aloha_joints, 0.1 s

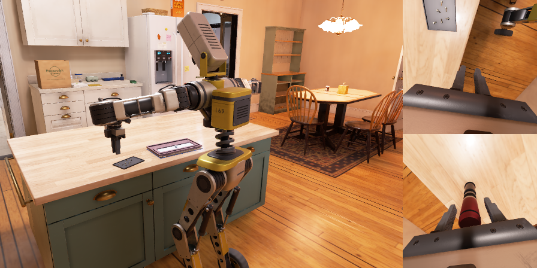R joints 54 82 -56 56 -93 86 -85, 350 -663 166, 0 0 -100, 85 -53 0, 64. L joints 72 76 -84 119 -100 82 -52, 360 325 142, 1 0 -100, -100 10 -1, 21. Torso joints 427. Base. Camera -730 1027 620, 60 -74 -30, -77 -63 2
[1.253, 1.327, -1.466, 2.072, -1.738, 1.427, -0.907, 0.19, 0.946, 1.429, -0.976, 0.981, -1.627, 1.508, -1.487, 0.59, 0.427, 0.000, 0.000, 0.000]

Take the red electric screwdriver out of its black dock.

[1.253, 1.327, -1.466, 2.072, -1.738, 1.426, -0.907, 0.19, 0.923, 1.428, -0.984, 0.982, -1.613, 1.479, -1.485, 0.59, 0.427, 0.000, 0.000, 0.000]
